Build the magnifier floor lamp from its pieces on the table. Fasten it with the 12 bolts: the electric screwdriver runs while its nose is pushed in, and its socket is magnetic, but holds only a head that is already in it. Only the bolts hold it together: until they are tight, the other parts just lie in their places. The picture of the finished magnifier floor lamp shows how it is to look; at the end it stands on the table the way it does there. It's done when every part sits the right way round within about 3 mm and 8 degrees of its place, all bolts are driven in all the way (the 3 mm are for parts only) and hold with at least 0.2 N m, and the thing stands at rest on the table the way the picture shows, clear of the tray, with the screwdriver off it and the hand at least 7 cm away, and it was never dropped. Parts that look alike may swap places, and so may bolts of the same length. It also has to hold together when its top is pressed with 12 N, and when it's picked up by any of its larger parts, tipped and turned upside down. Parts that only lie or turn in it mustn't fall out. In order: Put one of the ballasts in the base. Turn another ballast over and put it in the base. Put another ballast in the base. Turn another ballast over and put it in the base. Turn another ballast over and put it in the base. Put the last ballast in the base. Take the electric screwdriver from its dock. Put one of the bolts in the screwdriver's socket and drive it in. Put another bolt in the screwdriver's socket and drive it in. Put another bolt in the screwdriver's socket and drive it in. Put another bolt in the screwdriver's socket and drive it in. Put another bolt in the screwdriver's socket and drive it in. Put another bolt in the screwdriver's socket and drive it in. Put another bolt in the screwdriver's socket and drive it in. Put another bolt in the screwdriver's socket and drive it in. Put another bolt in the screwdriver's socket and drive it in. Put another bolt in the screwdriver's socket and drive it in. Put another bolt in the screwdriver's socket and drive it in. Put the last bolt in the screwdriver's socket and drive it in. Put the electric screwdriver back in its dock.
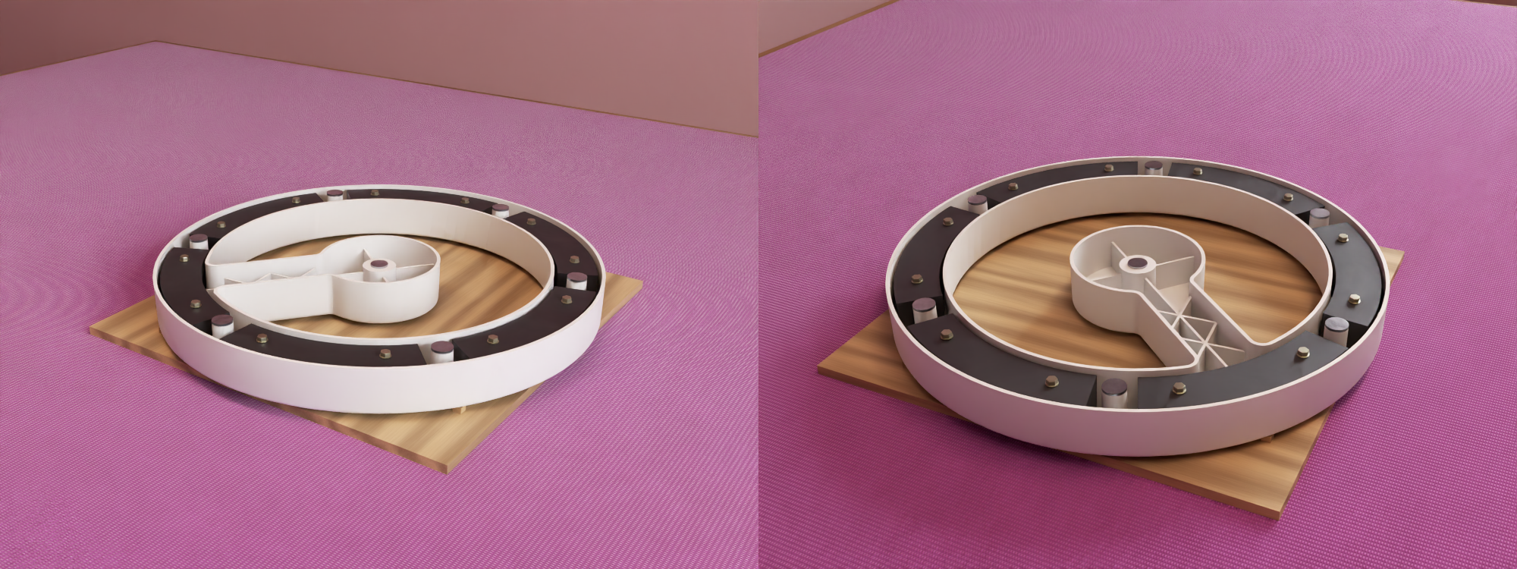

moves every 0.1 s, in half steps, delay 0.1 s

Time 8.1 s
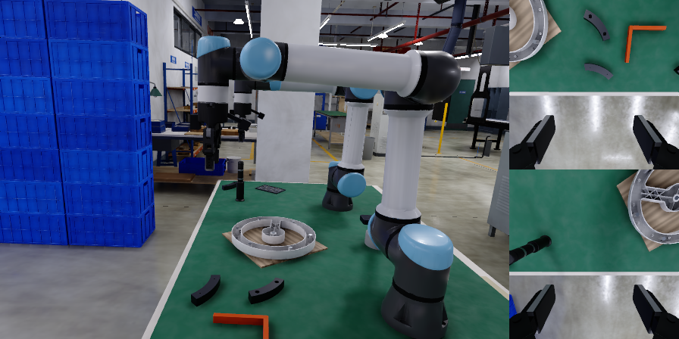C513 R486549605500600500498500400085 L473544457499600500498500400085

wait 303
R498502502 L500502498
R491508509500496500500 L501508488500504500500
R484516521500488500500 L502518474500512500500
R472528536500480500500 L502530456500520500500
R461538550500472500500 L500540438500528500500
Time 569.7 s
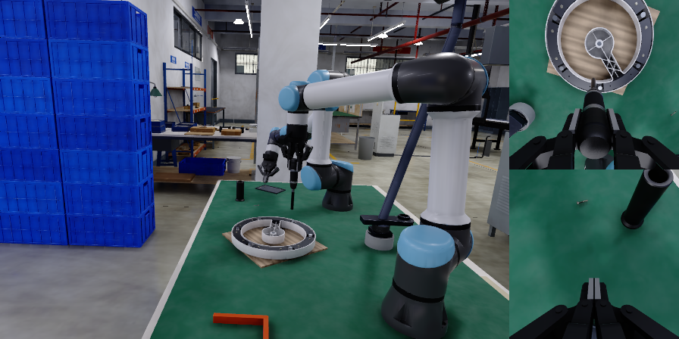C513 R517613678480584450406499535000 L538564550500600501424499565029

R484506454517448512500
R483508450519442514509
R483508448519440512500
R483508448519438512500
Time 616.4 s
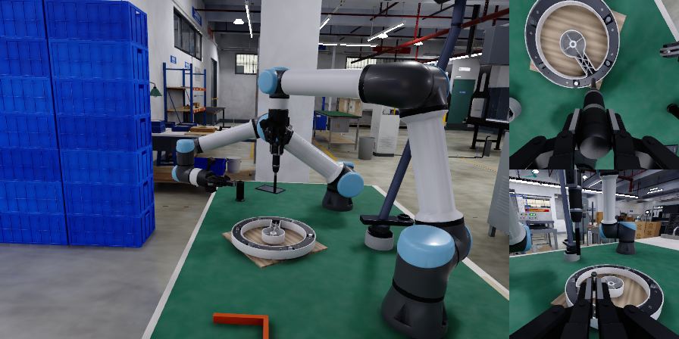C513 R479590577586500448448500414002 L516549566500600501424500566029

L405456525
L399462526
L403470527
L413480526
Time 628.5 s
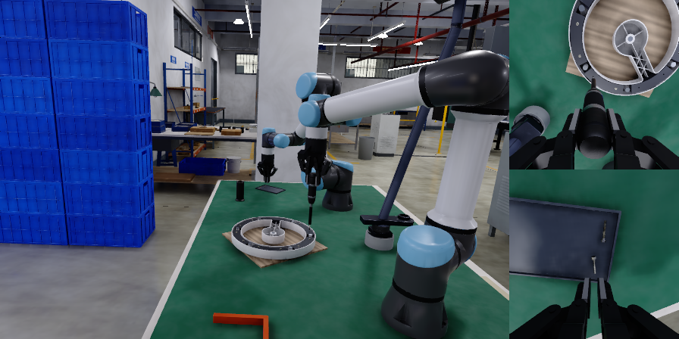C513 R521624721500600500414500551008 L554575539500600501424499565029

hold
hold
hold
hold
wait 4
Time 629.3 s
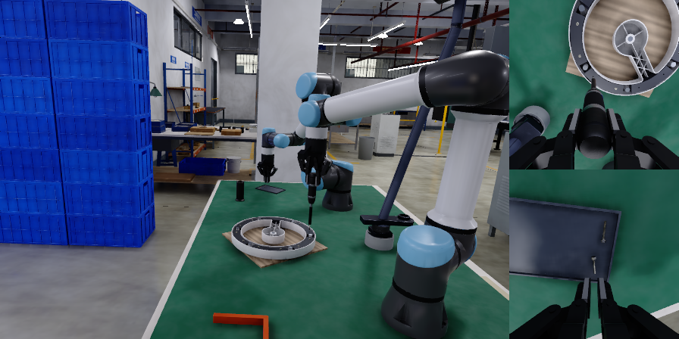C513 R521624721500600500414500551008 L554575539500600501424499565029

hold
hold
hold
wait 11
R498502498502496500500 L500500500
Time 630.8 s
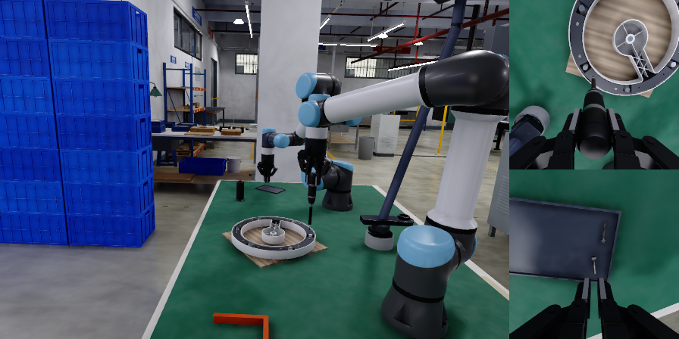C513 R521624721500600500414500551008 L554575539500600501424499565029

R496506496502492500500 L498502500
R497508494500490498500 L498504498
R497508494500492498500 L500504498
R497508494 L500506498
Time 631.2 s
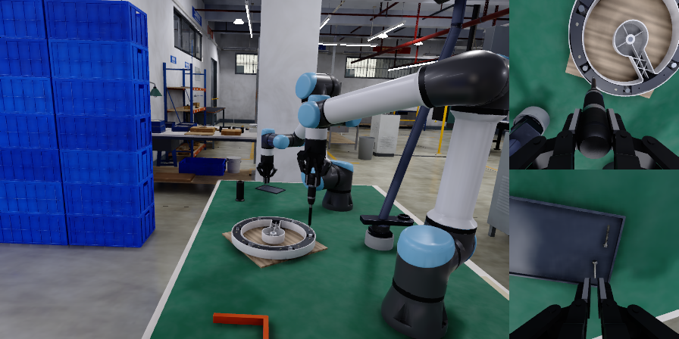C513 R521625719501600501411500545008 L554576539500600501424499565029

R497508494500498500500 L500506500
R496508496 L500506500
R496508496 L500504500
R496510498 L500502500
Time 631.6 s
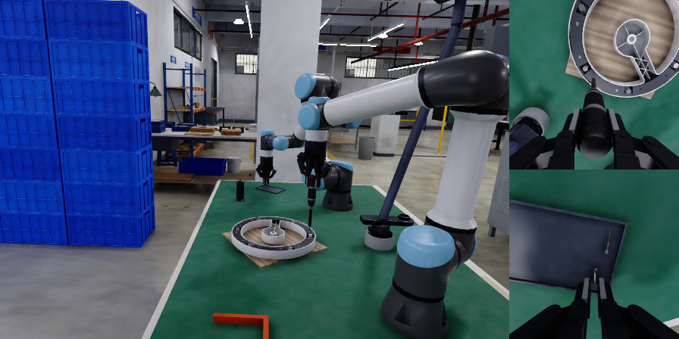C513 R520627718501600501410501544008 L554577539500600501424500565029

R498510500 L500500500
R500508500 L500500500
R500506498
R500504498
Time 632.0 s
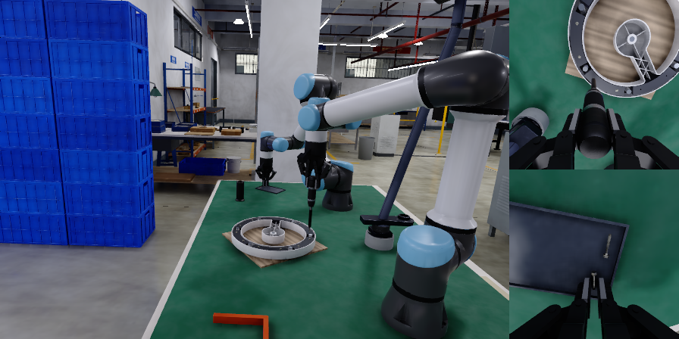C513 R520629718501600501410500544008 L554577539500600501424500565029

R500502500
hold
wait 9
R500500500500500500492
hold
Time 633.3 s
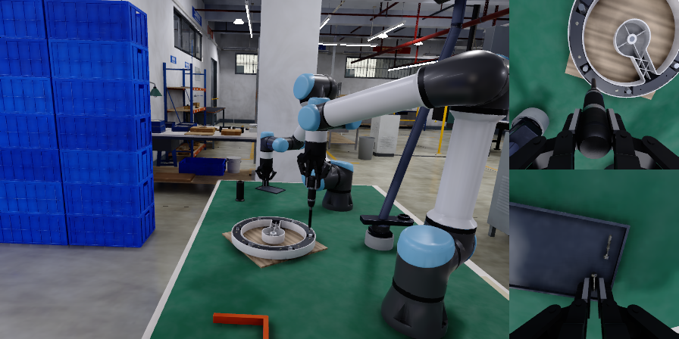C513 R520629718501600501410500544007 L554577539500600501424500565029

hold
hold
R500496500 L500500500
R500488500 L500502500
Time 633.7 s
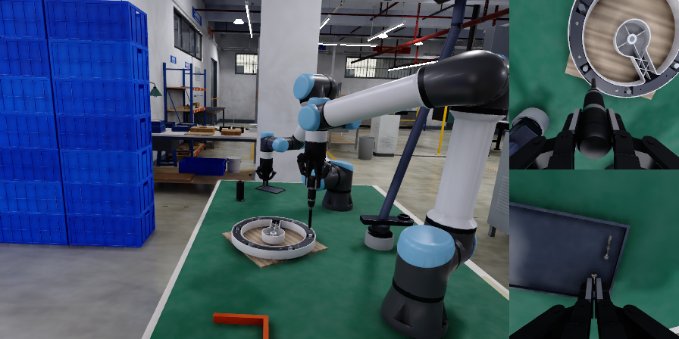C513 R520629718501600501410500544002 L554578539500600501424500565029

R500474498496500504500 L500506500
R499460492489500505500 L498508500
R498452478481498508500 L498510500
R498454458473498511500 L500510500
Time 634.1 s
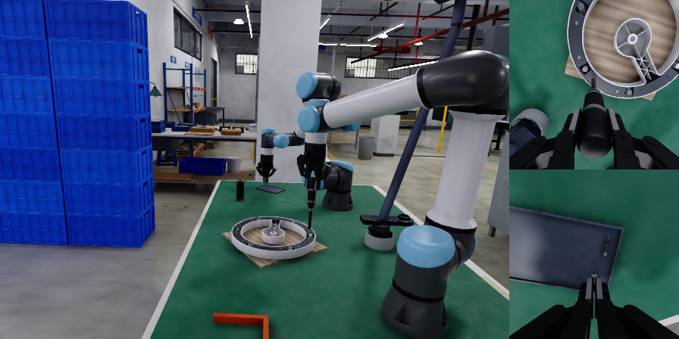C513 R519622717498600496410500544002 L553579539500600501424500565029

R496464435466498515500 L500508500
R494474415464498515500 L500508500
R493482405462498514500 L500508500
R494484399460498514500 L500508500
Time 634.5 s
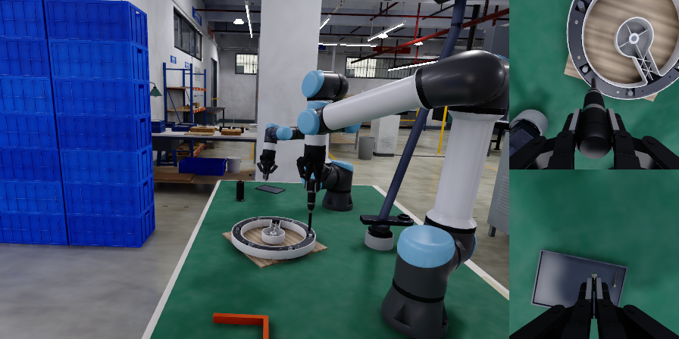C513 R518615699487595471409501542002 L553581539500600501424500565029

R494486397460498516500 L500508500
R494484397460498516500
R494484399460498516500
R493484401462498516500
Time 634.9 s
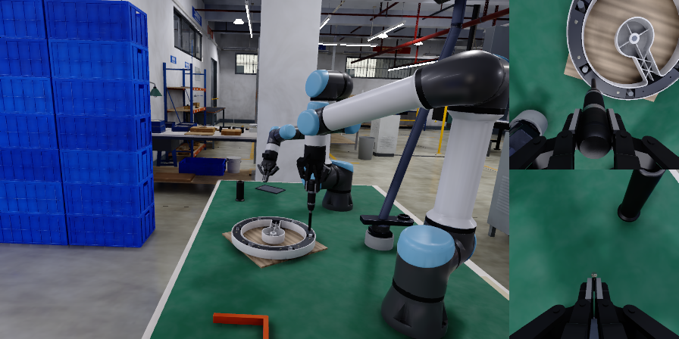C513 R517611677477581446409502541002 L553581539500600500424500565029

R496484399462500516500 L500508500
R496482399462498516500
R494482399462498516500
R494484399460498514500
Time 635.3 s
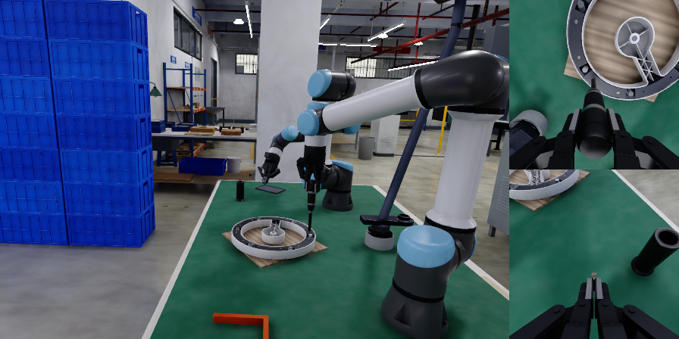C513 R515608655469561427408501539002 L553581539500600500424500565029

R495484401460498514500
R495482401460498516500
R495482401462498516500 L500508500
R495482401462498516500
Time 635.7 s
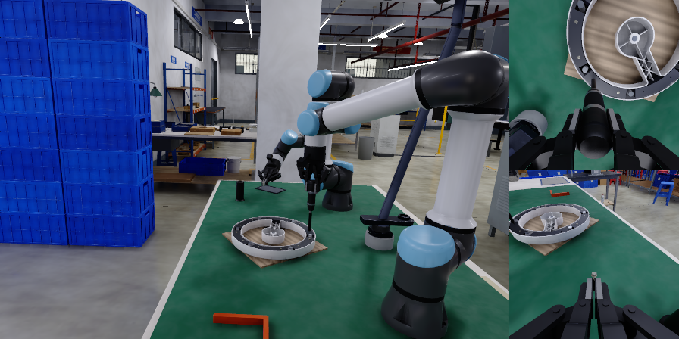C513 R514604633465535413407501537002 L553581539500600500424500565029

R495484401462498516500
R495484407464500515500
R498486419469500513500
R500490438475500510500
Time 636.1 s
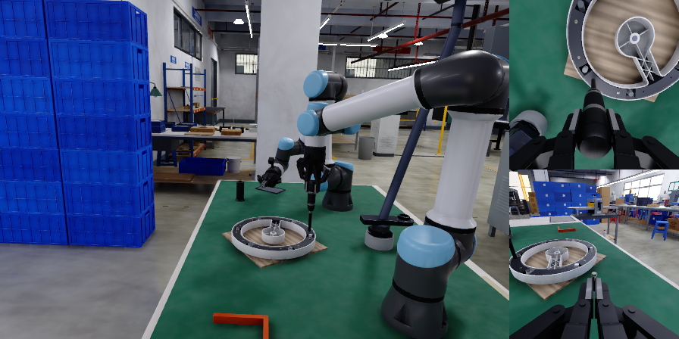C513 R513600614464509407407500536002 L554582539500600500424500565029

R500494460483500506500 L500508500
R500496482492500503500
R501500494496500502500
R500500498
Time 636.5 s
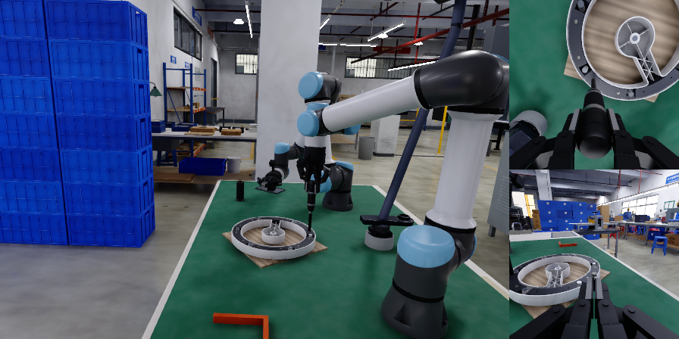C513 R513599608463500407407500537002 L553582539500600500424500565029

hold
L500508498
hold
hold
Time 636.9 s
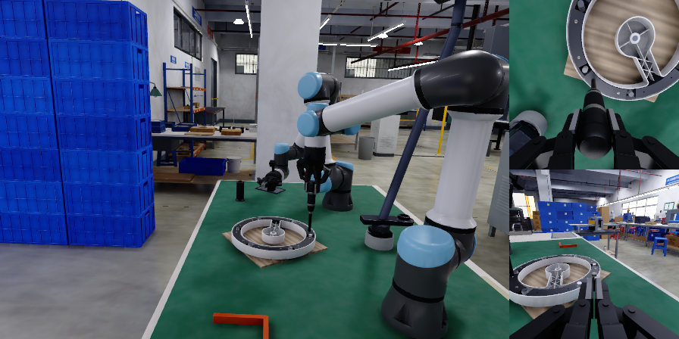C513 R513599608464500407407500536002 L553582539500600501424500565029

hold
L500508500
hold
hold
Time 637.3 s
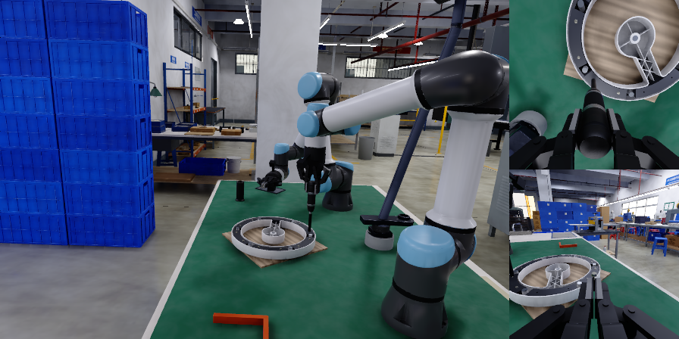C513 R513599608464500407407500536002 L553582539500600500424500565029

hold
L500508500
hold
hold
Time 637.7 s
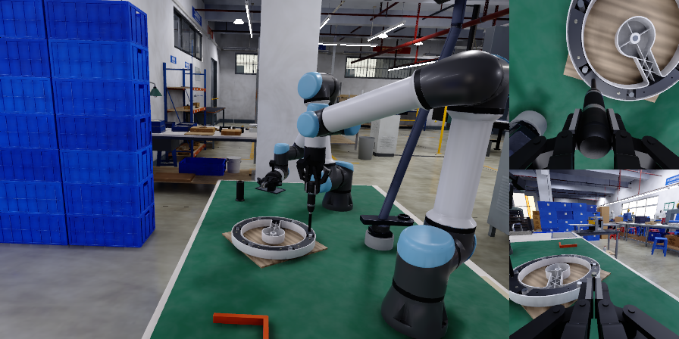C513 R513599608464500407407500536002 L553582539500600500424500565029

hold
hold
L500508500
hold
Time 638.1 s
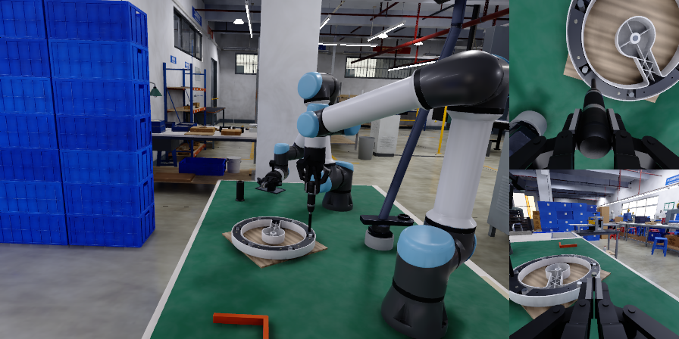C513 R513599608464500407407500536002 L553583539500600500424500565029

hold
hold
L500508498
hold
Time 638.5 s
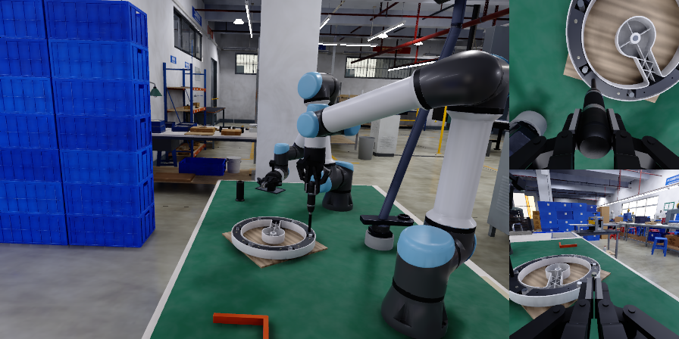C513 R513599608464500407407500536002 L553583539500600500424500565029

hold
L500508500
hold
hold
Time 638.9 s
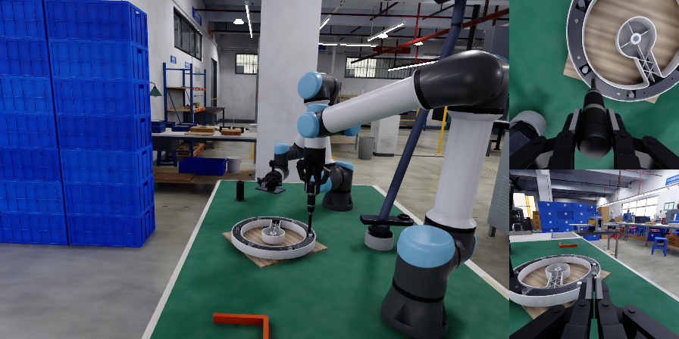C513 R513599608464500407407500536002 L553583539500600500424500565029

hold
hold
hold
hold
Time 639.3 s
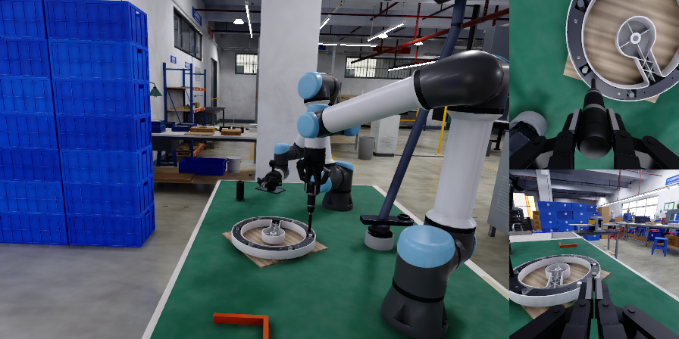C513 R513599608464500407407500536002 L553583539500600500424500565029

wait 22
L500506500
R500500500500500500507 L500502500
L500492500
L500480502
L493466513
L483452529
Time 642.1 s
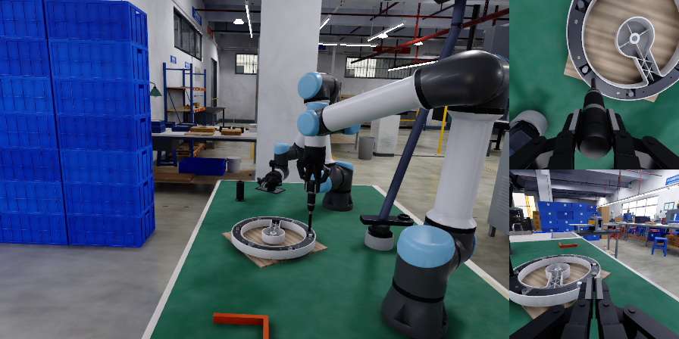C513 R513599608464500407407500536002 L553580539500600501424500566029

L470452545
L458454562
L451456576
L452460584500500500500
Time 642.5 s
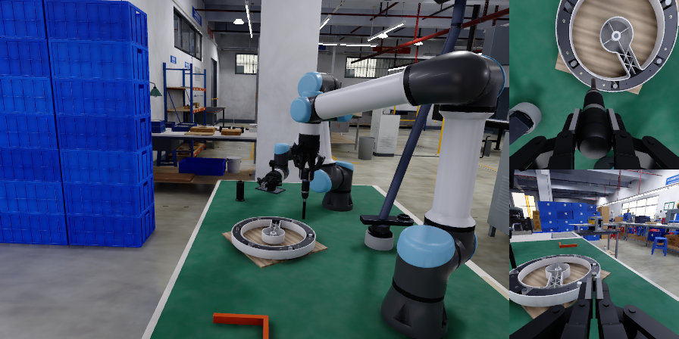C513 R513599608464500407407500536002 L546570551500600500424500565029

L451464590
L451464592
L451466588
L448468585
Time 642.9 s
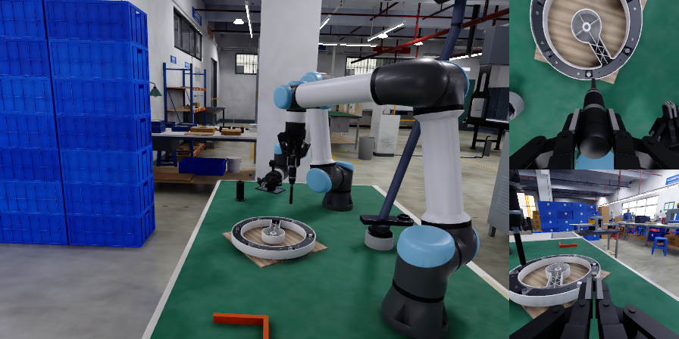C513 R513599608464500407407500536002 L536562570500600500424500565029

L446468585
L444462585
L442460585
L441462587
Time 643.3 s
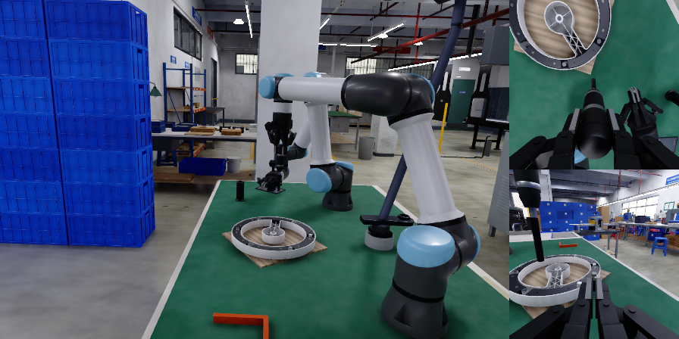C513 R513599608464500407407500536002 L524554588500600500424500565029

L448474577
L455488566
L467504547
L477516528
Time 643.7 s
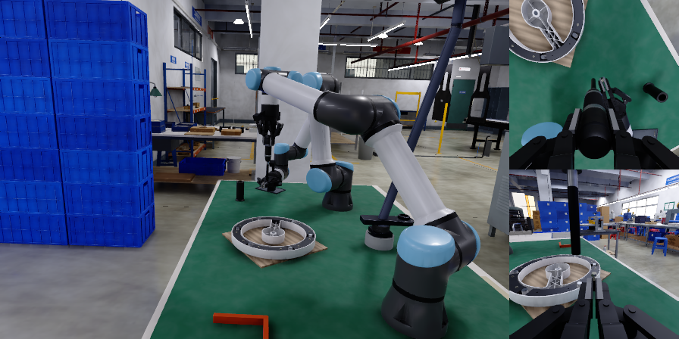C513 R513599608464500407407500536002 L513549604500600500424499565029

L489514511
L496512502
hold
hold
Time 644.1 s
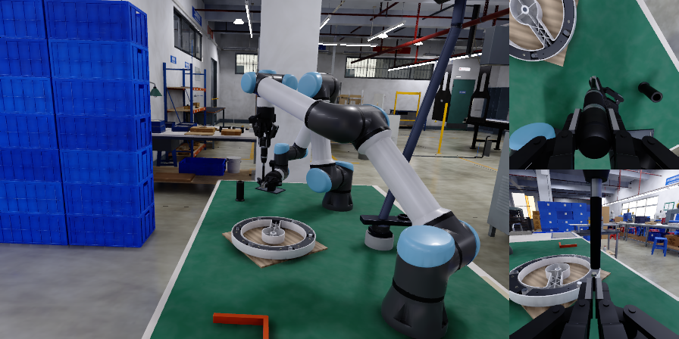C513 R513599608464500407407500536002 L511553606500600500424500565029

L502498500
hold
hold
hold
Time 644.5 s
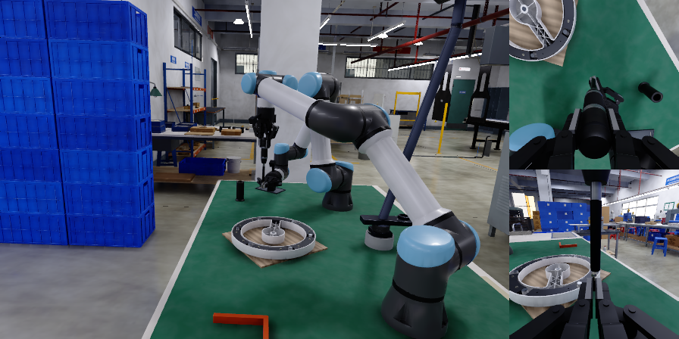C513 R513599608464500407407500536002 L511553606500600500424500565029

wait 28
L500500498
L500502498
L500504500
L502506500
L502510498
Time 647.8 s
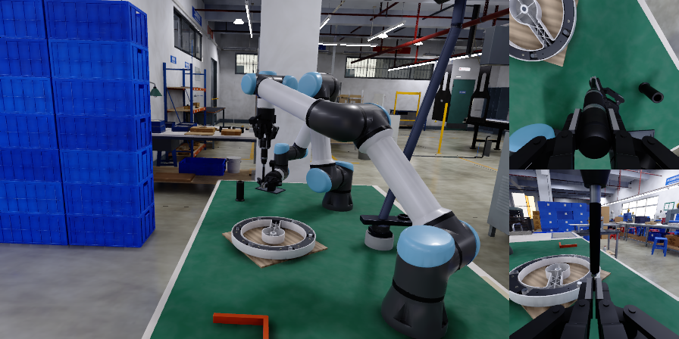C513 R513599608464500407407500536002 L511554606500600500424500565029

L500510500
L500512500
L500512500
hold
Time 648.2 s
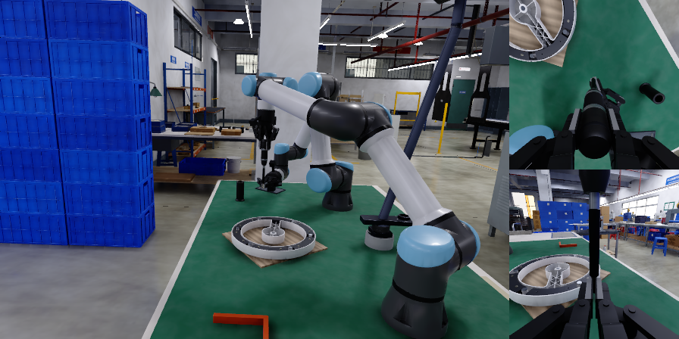C513 R513600608464500407407500536002 L512555606499600500424499565029

hold
L500504502
L500500502
L500498500
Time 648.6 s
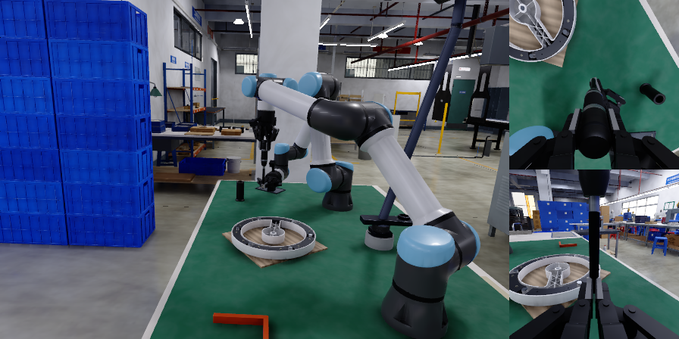C513 R513599608464500407407500536002 L512555606500600500424500565029

L500496500
hold
hold
hold
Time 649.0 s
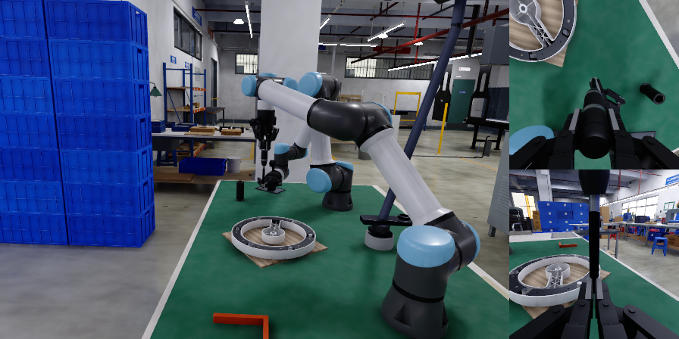C513 R513599608464500407407500536002 L511555606500600500424500565029

hold
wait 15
R500500500500500500503
hold
R502500504500498500500
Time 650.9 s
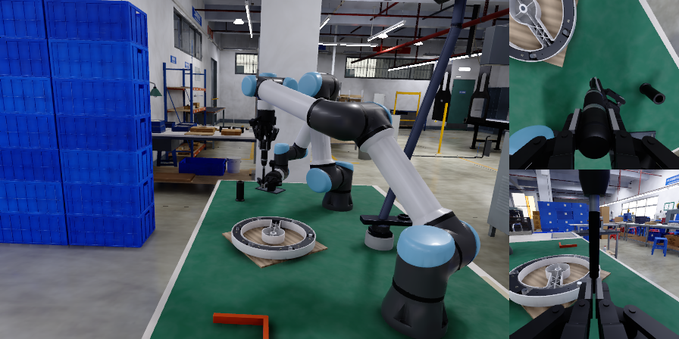C513 R513599608464500407407500536007 L512555606500600500424500565029

R503500510502496502500 L498496496
R506502525503492508500 L499498488
R506504541507484515500 L499502474
R507506557512474523500 L501510452
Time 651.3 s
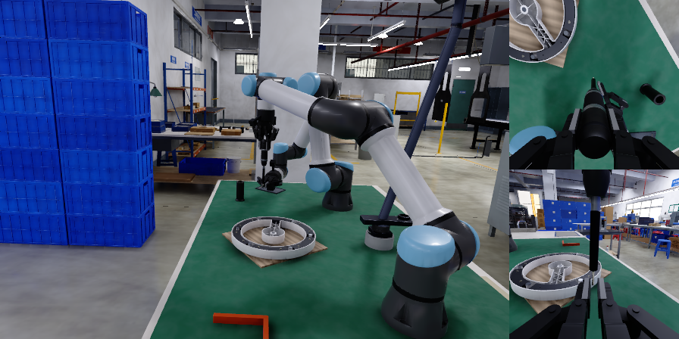C513 R514600613470501405405494530008 L511555603500600500424500565029

R506510567519462534500 L505516428
R503514571520454540500 L510526413
R499514570522452542500 L513534405
R497514570522452540500 L513540407
